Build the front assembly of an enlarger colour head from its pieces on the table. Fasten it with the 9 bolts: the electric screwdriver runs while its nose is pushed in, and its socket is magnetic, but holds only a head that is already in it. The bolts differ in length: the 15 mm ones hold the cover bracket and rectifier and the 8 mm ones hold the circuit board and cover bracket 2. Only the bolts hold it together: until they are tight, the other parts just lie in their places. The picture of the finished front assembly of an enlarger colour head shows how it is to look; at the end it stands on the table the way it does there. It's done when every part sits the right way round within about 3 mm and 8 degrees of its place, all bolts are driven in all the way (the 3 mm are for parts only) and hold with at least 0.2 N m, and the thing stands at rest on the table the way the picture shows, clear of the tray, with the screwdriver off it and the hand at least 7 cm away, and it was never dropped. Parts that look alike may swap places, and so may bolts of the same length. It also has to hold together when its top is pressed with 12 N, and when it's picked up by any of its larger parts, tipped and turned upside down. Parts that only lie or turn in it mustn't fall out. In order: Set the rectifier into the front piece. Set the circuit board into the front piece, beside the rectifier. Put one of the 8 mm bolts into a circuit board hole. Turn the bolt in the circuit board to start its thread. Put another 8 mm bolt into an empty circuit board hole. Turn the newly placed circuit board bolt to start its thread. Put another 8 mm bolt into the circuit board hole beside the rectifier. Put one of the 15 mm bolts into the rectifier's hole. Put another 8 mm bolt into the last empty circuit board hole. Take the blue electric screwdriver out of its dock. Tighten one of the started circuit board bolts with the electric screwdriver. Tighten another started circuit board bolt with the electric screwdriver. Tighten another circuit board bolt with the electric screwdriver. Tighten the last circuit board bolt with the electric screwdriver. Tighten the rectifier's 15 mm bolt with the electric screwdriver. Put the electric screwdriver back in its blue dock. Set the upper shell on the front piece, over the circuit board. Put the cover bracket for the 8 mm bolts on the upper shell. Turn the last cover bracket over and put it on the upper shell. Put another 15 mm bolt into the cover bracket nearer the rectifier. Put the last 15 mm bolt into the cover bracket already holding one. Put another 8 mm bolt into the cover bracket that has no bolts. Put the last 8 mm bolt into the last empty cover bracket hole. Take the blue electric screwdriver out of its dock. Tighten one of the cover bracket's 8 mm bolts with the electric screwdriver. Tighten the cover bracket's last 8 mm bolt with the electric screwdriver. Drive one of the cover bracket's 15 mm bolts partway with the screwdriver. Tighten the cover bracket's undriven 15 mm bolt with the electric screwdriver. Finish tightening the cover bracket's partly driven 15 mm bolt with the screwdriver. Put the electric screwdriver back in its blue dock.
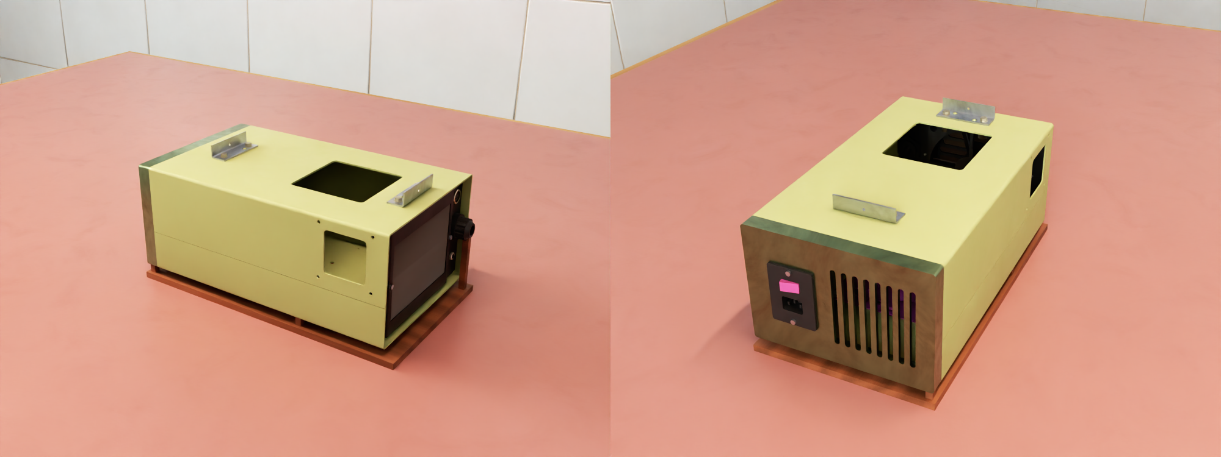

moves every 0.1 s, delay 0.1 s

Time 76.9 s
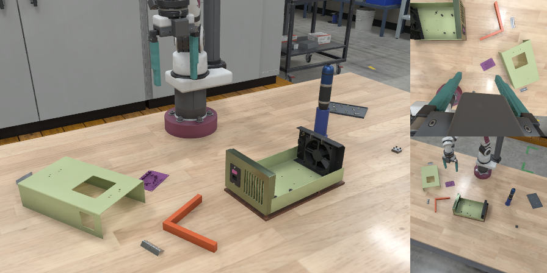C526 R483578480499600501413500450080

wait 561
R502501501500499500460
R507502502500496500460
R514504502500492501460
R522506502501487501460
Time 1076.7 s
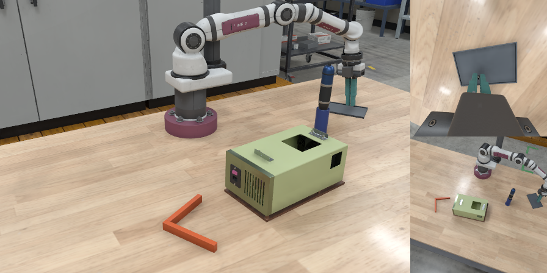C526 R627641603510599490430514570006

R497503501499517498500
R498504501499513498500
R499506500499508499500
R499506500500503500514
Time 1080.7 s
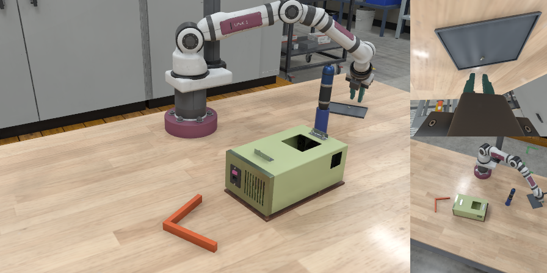C526 R633638611522576560420479556017

R493497505514501491500
R493497505512503491500
R493497505510504490500
R493498506509506490500
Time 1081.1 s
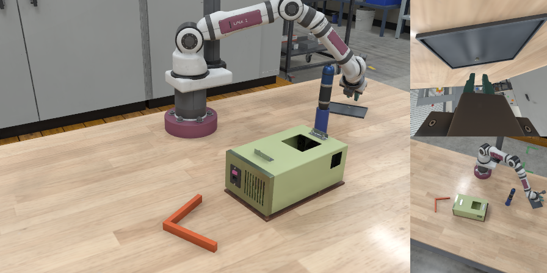C526 R631638613533561572419479555017

R494500505507508490500
R495502504505510490500
R496502499504511490500
R496502493502513491500
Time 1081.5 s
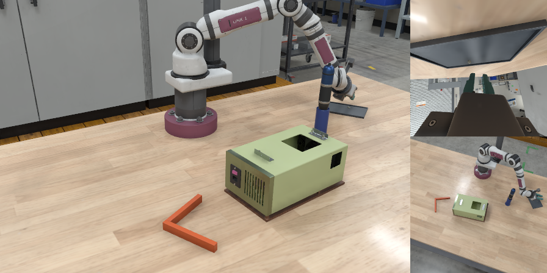C526 R628638615550548572423486563017

R497503485500515491500
R498503478498516491500
R498504476497515493500
R499503481497512495500
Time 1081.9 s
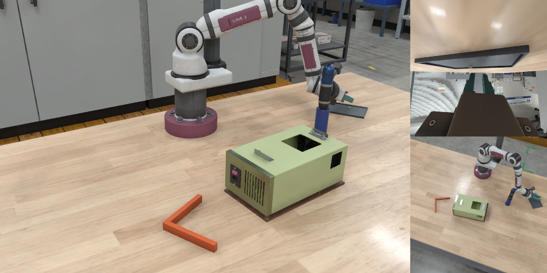C526 R627639608569541559437495577017

R499503489497507497500
R500502496
R500501499500501500500
hold
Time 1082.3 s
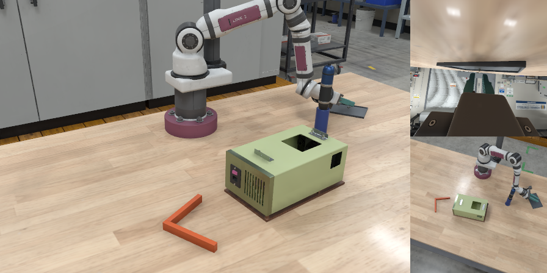C526 R627640604576540552444500583017

hold
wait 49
R500501500
R500503500500501500500
R500506500500502500500
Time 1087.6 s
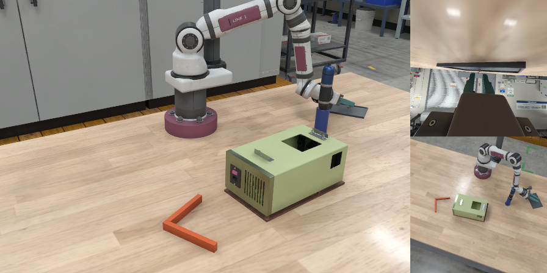C526 R627640604576540551444499583017

R499507500500503500500
R499506500
hold
R500502500
